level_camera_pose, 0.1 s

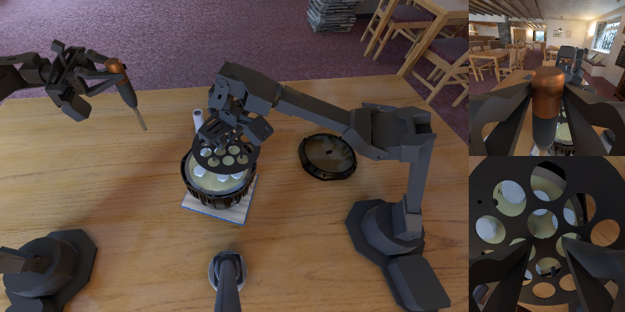R -21 444 361, -3 100 1, 66 1 75, 34. L -234 254 394, 99 7 13, 13 0 -99, 30. Head -6 54. Camera 659, 0 81 59, 100 0 0
R495611340497600501566501575034 L442564348599507513513500401030 E500500

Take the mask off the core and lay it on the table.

R501609347497600502578501563032 L442564349599507513513500401025
